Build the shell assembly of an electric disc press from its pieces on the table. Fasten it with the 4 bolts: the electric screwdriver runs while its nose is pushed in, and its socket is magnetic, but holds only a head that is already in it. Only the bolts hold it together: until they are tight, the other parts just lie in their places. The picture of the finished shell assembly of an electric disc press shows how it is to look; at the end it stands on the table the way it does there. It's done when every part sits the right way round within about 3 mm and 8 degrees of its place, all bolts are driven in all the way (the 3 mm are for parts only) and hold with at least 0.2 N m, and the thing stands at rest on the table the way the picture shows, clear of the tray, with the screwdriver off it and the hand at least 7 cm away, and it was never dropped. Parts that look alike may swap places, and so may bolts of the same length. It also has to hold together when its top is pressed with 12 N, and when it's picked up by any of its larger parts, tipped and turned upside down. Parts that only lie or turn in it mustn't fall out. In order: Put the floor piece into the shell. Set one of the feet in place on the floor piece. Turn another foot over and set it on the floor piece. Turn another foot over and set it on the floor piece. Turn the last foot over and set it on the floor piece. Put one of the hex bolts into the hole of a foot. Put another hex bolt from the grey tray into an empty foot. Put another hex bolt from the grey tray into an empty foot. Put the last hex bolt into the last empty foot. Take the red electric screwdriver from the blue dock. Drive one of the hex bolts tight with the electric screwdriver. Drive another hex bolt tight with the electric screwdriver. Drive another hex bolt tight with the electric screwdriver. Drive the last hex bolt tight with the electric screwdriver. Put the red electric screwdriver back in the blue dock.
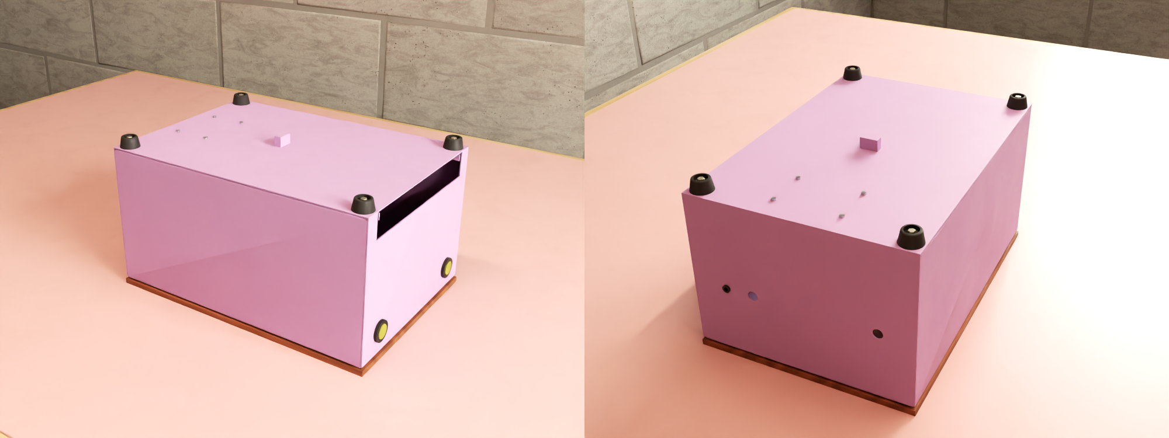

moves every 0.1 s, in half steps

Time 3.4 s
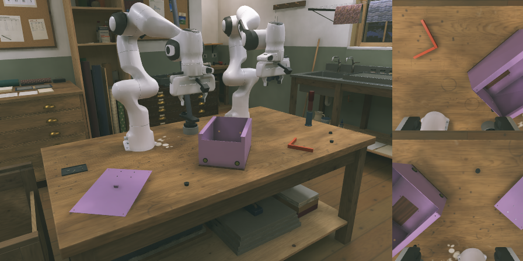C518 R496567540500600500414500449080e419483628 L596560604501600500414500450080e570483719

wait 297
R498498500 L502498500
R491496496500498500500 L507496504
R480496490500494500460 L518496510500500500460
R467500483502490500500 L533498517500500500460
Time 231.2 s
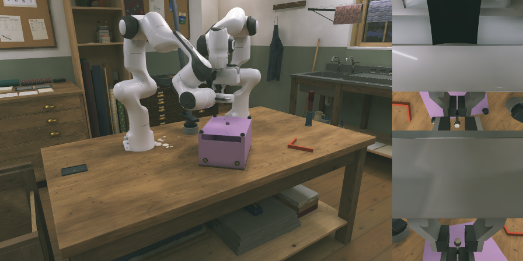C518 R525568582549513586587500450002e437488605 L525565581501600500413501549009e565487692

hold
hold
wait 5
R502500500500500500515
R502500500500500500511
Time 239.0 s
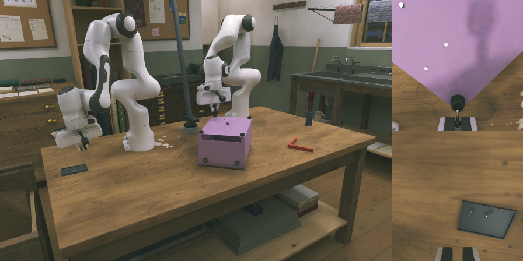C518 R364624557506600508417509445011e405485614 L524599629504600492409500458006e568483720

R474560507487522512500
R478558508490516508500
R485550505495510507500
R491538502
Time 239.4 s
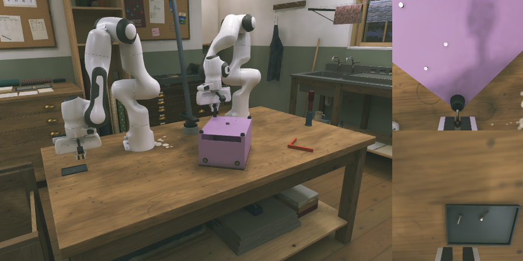C518 R359634558501600500410501456011e407490594 L524599629504600492409500458006e568483720

R498522500
hold
R500502500
hold
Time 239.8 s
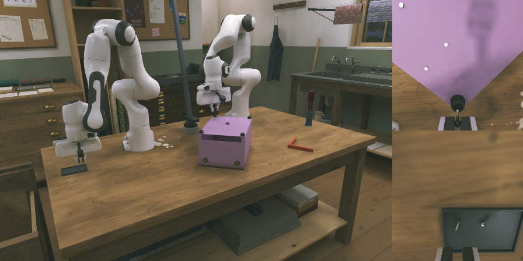C518 R359638558499600500410499457011e406492590 L524599629504600492409500458006e568483720

hold
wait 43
L500504498507500504500
L500508498517500507500
L500510498515500507500
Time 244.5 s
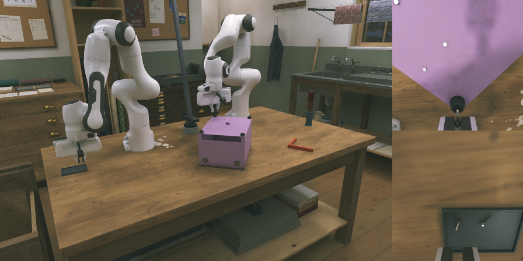C518 R359639559499600500410499457011e406492590 L524600629501600498409500458006e568483717

L500508498
L500506500
L500506500
L500504500
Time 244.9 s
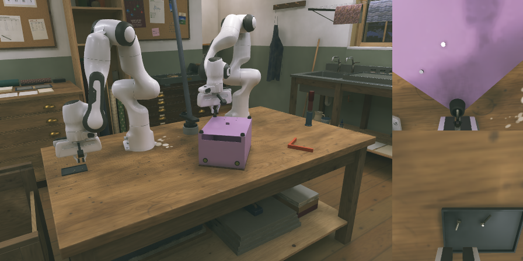C518 R359639559499600500410499457011e406492590 L524601629500600500409500458006e567483715

hold
L500502500
hold
hold
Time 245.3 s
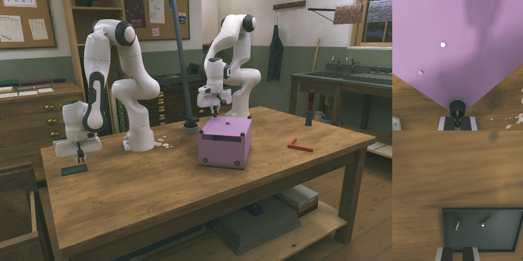C518 R359639559499600500410499457011e406492590 L524602629500600500409500458006e567483715

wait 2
L500502500
L498504502
L498506502
L500506502
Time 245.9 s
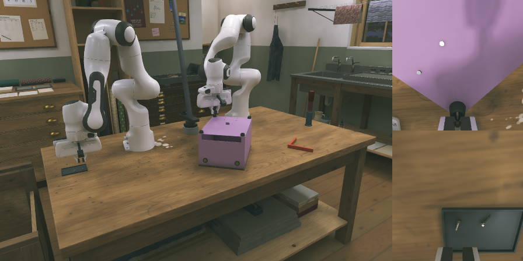C518 R359639559499600500410499457011e406492590 L524603629500600500409500458006e567483714

L500506500
L500504500
L500504500
hold
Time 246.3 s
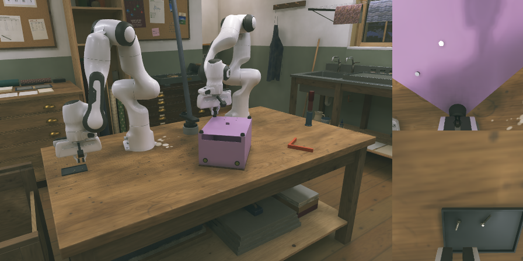C518 R359639559499600500410499457011e406492590 L524604629500600500409500458006e567483714

L500502500
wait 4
L500500500500500500514
L500500500500500500511
hold
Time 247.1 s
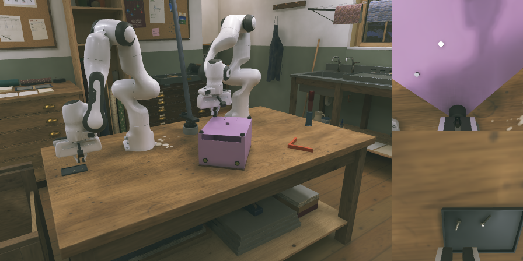C518 R359639559499600500410499457011e406492590 L524604629500600500409500458013e567483714

hold
hold
L500496500
L500490500
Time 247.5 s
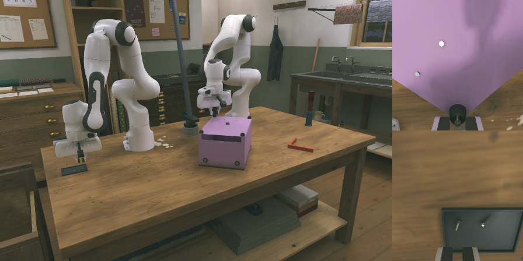C518 R359639559499600500410499457011e406492590 L524603629500600500409500458017e567483714

L500478500
L500470500
L500470500
L500476500
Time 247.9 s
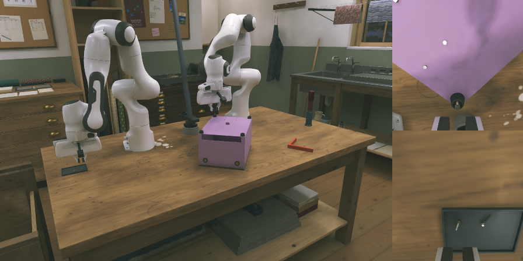C518 R359639559499600500410499457011e406492590 L524598629500600500409500458017e568483718

L500486500
hold
hold
hold
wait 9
